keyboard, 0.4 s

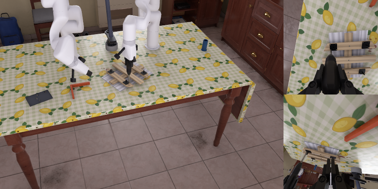R -318 1077 1460, 51 79 35, -75 21 62, 2. L -55 1009 1487, -1 100 -1, -64 0 77, 31. Camera 1961, 2 65 76, 100 -3 0

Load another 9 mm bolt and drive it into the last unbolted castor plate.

R> d33 r5 w16 i9 e12 j3 x2 L> x31
